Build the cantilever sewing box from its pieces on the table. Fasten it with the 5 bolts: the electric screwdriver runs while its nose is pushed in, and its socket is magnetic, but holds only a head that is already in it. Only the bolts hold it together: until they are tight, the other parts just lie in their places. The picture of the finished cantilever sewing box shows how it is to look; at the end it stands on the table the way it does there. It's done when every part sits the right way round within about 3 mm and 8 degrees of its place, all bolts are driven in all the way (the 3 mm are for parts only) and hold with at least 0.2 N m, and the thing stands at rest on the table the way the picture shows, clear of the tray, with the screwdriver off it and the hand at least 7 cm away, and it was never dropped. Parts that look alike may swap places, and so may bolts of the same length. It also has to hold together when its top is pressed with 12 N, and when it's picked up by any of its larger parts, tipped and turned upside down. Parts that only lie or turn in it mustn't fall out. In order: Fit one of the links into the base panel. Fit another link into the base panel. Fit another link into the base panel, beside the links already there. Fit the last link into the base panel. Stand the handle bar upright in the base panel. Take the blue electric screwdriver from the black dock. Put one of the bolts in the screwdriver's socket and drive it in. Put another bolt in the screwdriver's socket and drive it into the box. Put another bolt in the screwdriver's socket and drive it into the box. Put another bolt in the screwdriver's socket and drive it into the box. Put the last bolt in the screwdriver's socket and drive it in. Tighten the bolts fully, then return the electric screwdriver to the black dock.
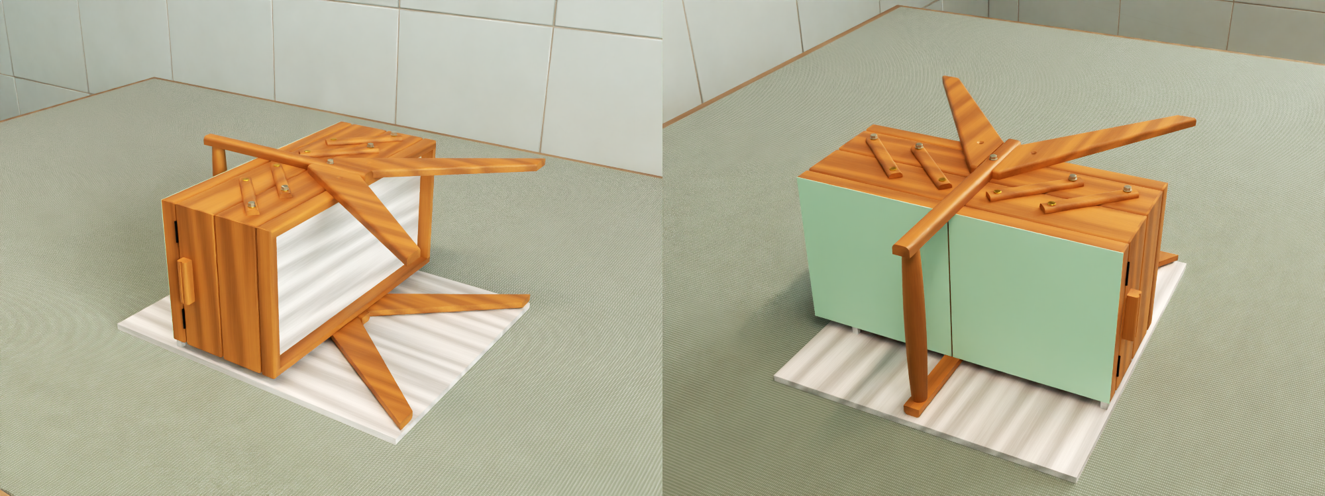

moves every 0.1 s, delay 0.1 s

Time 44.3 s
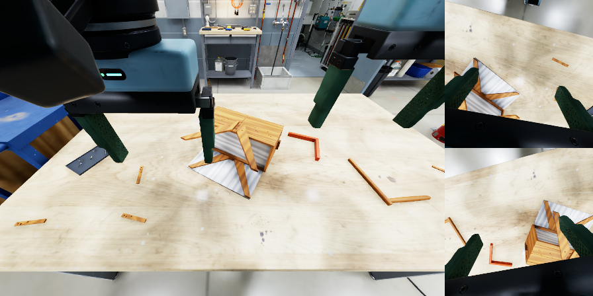C545 R546531292500600500400500500110e612512274 L480539284499600500400499500110e408511285 E500545

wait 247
E495500
E474500
E442500
E409500
E385500
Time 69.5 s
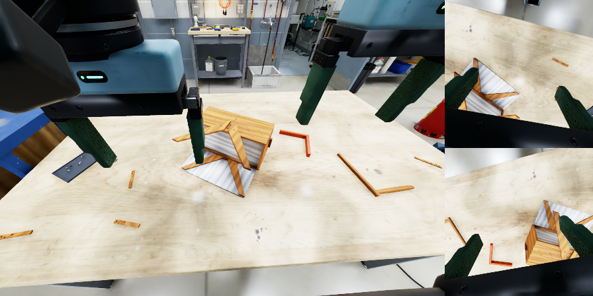C545 R540531296500600500400500490110e607512285 L474539282499600500400499491110e403511276 E495545

E377500
E380503
E389512
E421517
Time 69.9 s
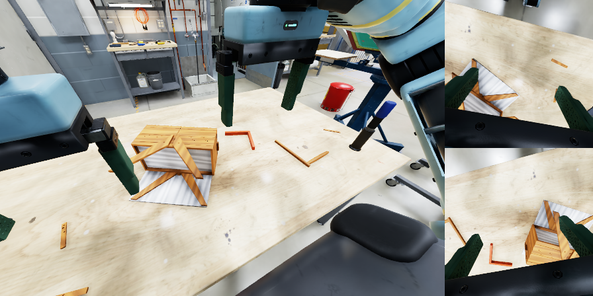C542 R510532306500600500413500451110e576513322 L455542267499600498413498451110e392513232 E471542

hold
hold
hold
hold
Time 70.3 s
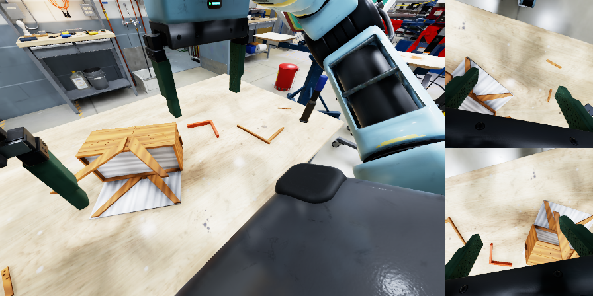C546 R493530307500600500425500434110e555512337 L448541258496600492429492430110e396510213 E459545

hold
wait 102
E490499
E512499
E545499
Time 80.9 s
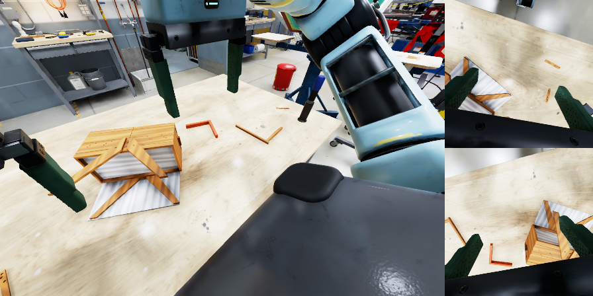C546 R493530307500600500425500434110e554512337 L448541257496600491429491430110e396510213 E458545

E582500
E611502
E629503
E648506
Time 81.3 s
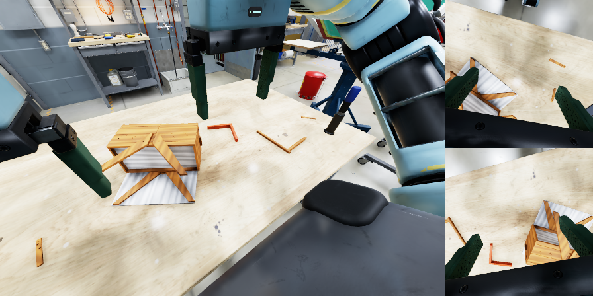C544 R505531307500600500416500447110e571513327 L453540264499600498417498445110e392511227 E468544

E658507
E658507
hold
hold
hold
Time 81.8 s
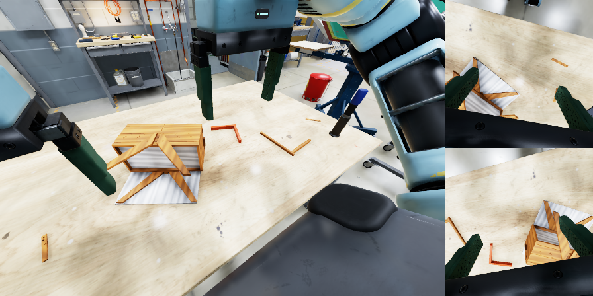C544 R507531307500600500415500448110e573513326 L453540265500600499415499447110e392512228 E469544

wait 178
L501500500
L493500504e498495494
L484501508e495491486
L476501515e492491483
L476501529
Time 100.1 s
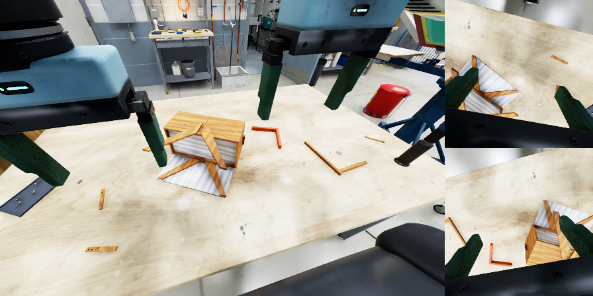C545 R538531298500600500401500487110e605512288 L470540284499600499401499487110e399510270 E493545

L479500532e488504496
L481501531
L482500528e492501496
L483500523e493496493
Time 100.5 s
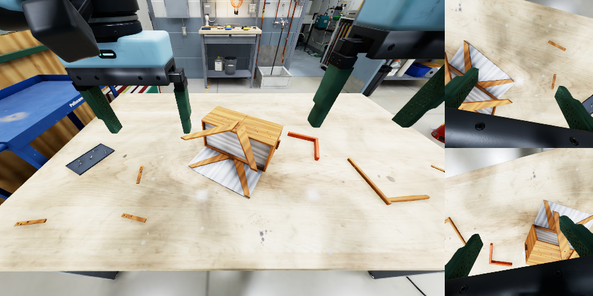C546 R546531292500600500400500500110e612512274 L469540302499600499400499500110e399511281 E500545

L487499517
L491499512
L495500506
hold
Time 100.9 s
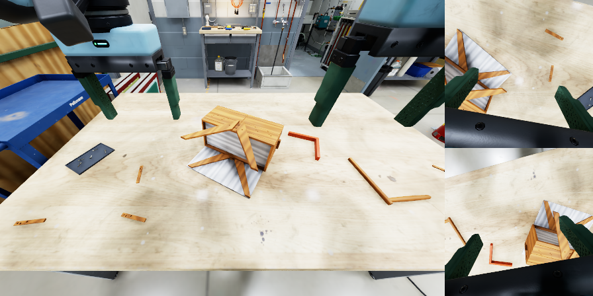C546 R546530292500600500400500500110e612512274 L463539310499600500400499500110e397510279 E500545

L500500500
hold
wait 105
L501500501
L502501504502501499500
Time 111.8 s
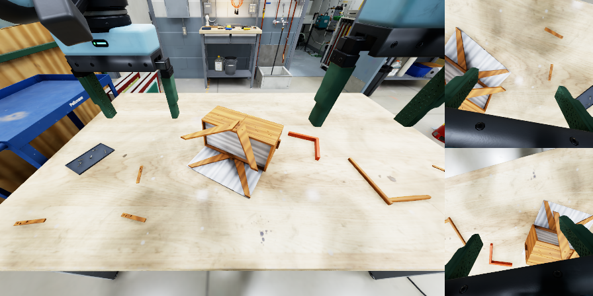C546 R546530292500600500400500500110e612512274 L462539310499600500400499500110e397510279 E500545

L503502507504501497500
L504502509505502496500e497499498
L505502512506503496500
L507501514507503495500
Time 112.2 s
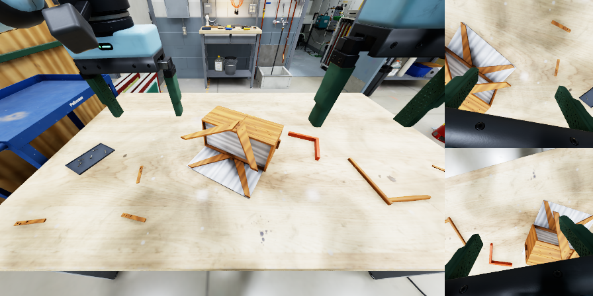C546 R546530292500600500400500500110e612512274 L464540313503600506400503503110e396510279 E500545

L508501517509504494500
L508500520511505494500e496502498
L509499523512505494500
L510497525514506493500
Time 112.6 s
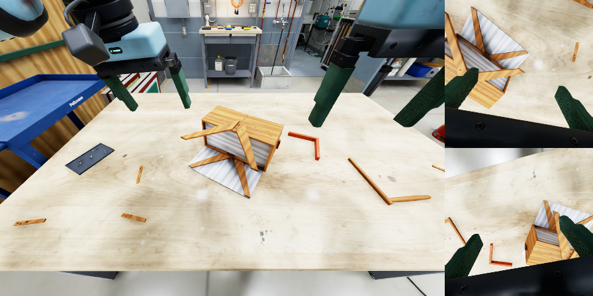C546 R546530292500600500400500500110e612512274 L468540323514597522401511511110e395512278 E500545

L510495527516507493500e493504498
L510493528518508493500
L510490529519510494500e493505497
L510488530521511494500
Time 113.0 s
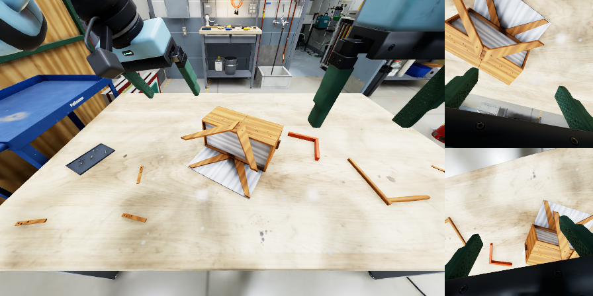C546 R546531292500600500400500500110e612512274 L472538334526588540405516525110e393514278 E500545

L510483530523511495500e492506497
L510479528525512496500
L510476526527512497500e491507497
L510474523529513498500
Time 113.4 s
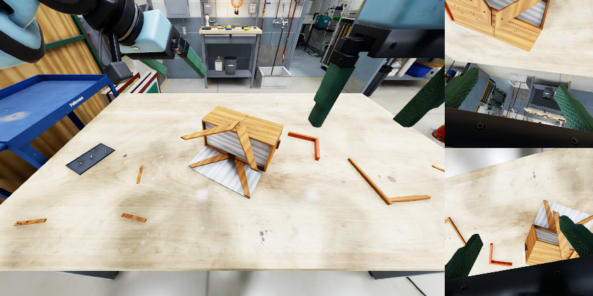C546 R546530292500600500400500500110e612512274 L476530347540567562412509546110e390517277 E500545

L510470519530514499500e491507496
L509468514532514501500
L509466508533514503500e491508495
L509467502534515504500
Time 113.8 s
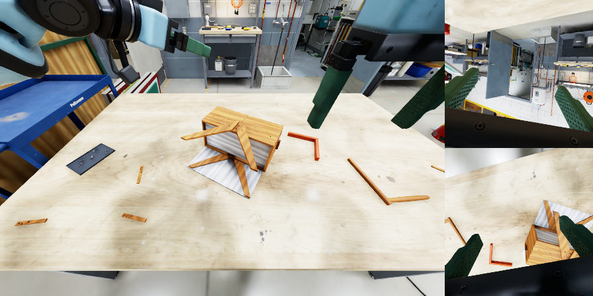C546 R546531292500600500400500500110e612512274 L481517354555534576424483563110e387520276 E500545

L509467496536515505500e490509495
L509468488537515506500
L509470481538515508500
L507471476539514509500
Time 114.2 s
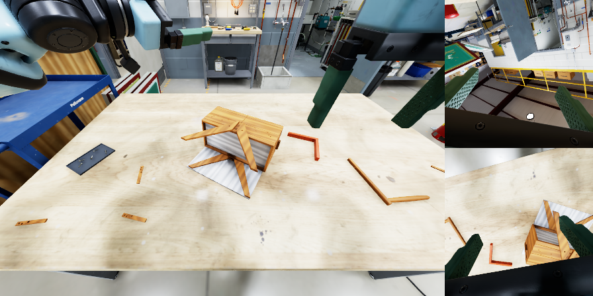C546 R546531292500600500400500500110e612512274 L485502351571499571442442557110e383524274 E500545

L504469471541513510500
L502471467543512512500
L500477463544511514500
L499486460544511516500e491497489
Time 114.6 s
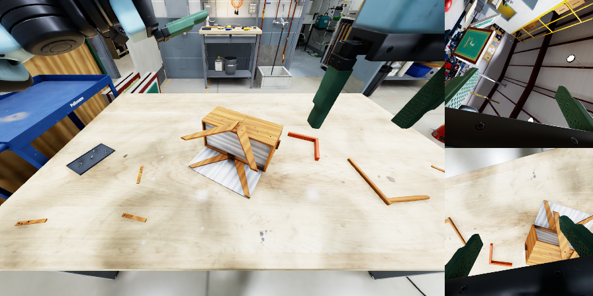C546 R546531292500600500400500500110e612512274 L487490337585475546464408517110e379525270 E500545

L498496459543511517500
L497507461541511519500
L495516463539511520500
L492526466537512522500
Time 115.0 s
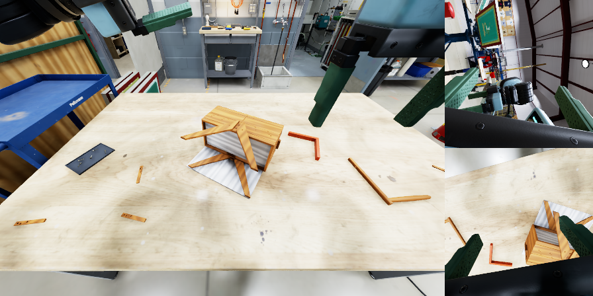C546 R546530292500600500400500500110e612512274 L486489319597480515488410459110e375523265 E500545

L488533471536512523500
L483539477534512524500
L478543482530512525500
L473544487527512526500
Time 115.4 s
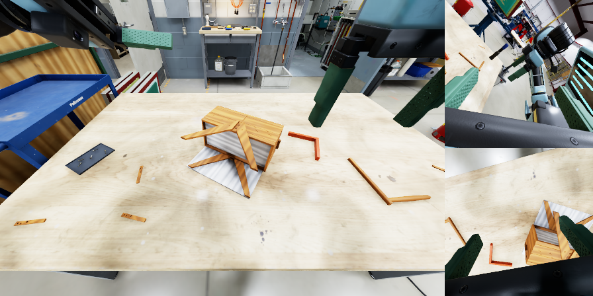C546 R546530292500600500400500500110e612512274 L479505307599513495504443418110e371522260 E500545

L468543491525512526500
L464542495522511526500
L460540499519510526500
L457537501517510526500
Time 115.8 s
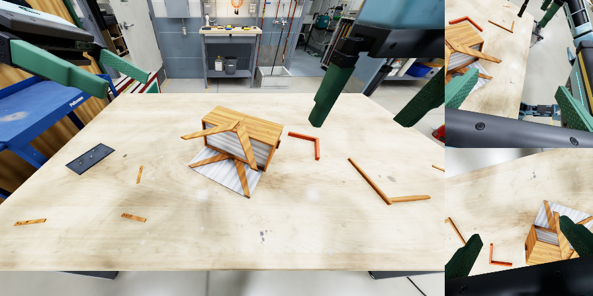C546 R546530292500600500400500500110e612512274 L464524304585553492504478402110e369521256 E500545

L454533502514509526500
L453528502511508525500
L453523502509507523500
L454519502507506522500
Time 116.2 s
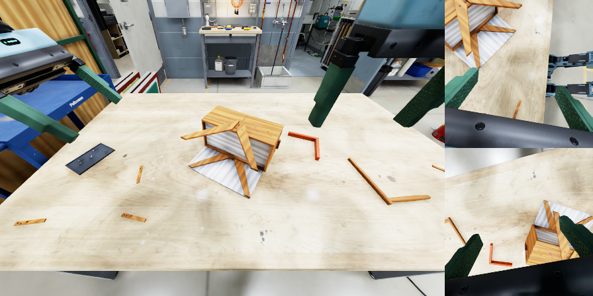C546 R546530292500600500400500500110e612512274 L444538305558581496495499400110e366521252 E500545

L455515501505505521500
L458512501504504520500
L461508500503503518500
L464505499502502516500
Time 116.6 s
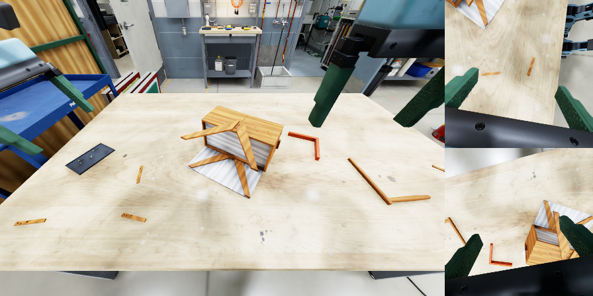C546 R546530292500600500400500500110e612512274 L424544305530595499487504401110e365522249 E500545

L468504498501502514500
L472503497500502512500
L476501497499501511500
L480500498499500509500
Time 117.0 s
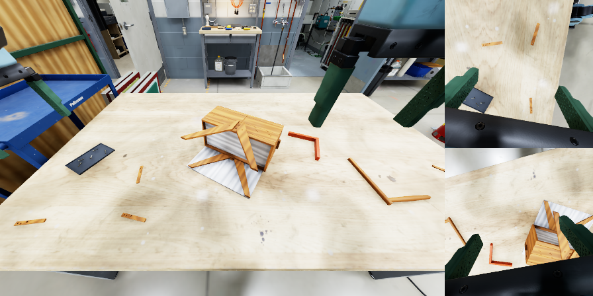C546 R546530292500600500400500500110e612512274 L410546304511599500483502401110e363522247 E500545

L484500498500500507500
L488500498500500505500
L492499498499500504500
hold
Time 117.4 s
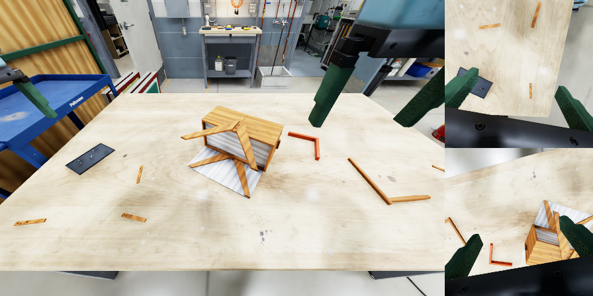C546 R546530292500600500400500500110e612512274 L404546303501600499483499401110e363523246 E500545

hold
hold
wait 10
R500498500 L500498500
R500491499e500491498 L500491500501500500500e500502504
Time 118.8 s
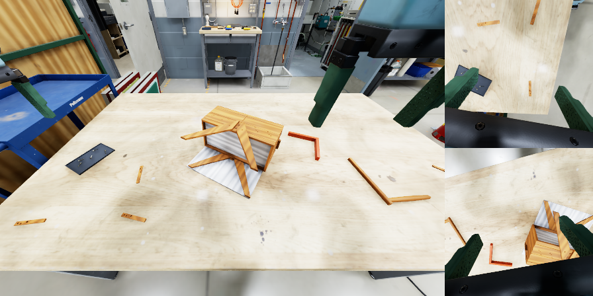C546 R546530292500600500400500500110e612512274 L403546303500600499483499401110e363522246 E500545

R500482499501500500500e500481497 L500482499e500494504
R500476499e500475496 L499477499e501481500
R500473500e500472496 L500473500e501473498
R500472500e499471496 L500472500e501471498
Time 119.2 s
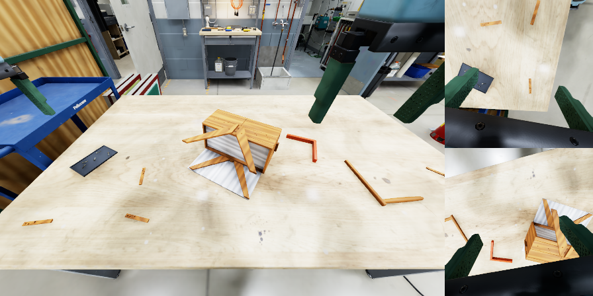C546 R546529293500600501400500500110e612511275 L403545304500600500483500401110e363525249 E500545

R500474500e500473497 L500473500e501473499
R500479500e500478498 L500480500e500478499
R500488501 L500488501
R500497502499500500500 L500497502
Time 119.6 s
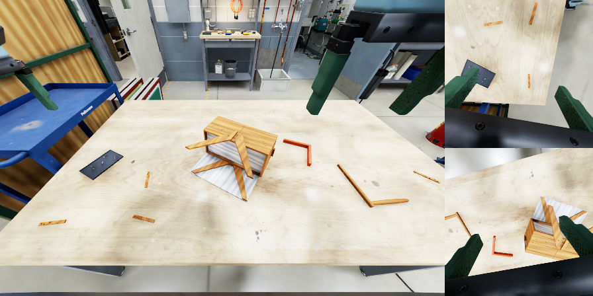C545 R546529297500600501400500500110e611511276 L403544308500600500483500401110e364524252 E500545

L500501501499500500500
R500499500 L500499500
hold
hold
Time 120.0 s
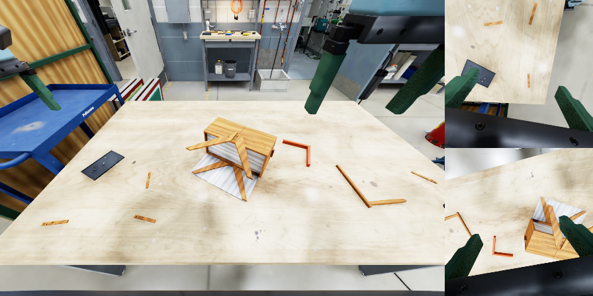C546 R546529298500600500400500500110e611511276 L403544308500600499483499401110e365524252 E500545

hold
hold
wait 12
B501503503
B505509509
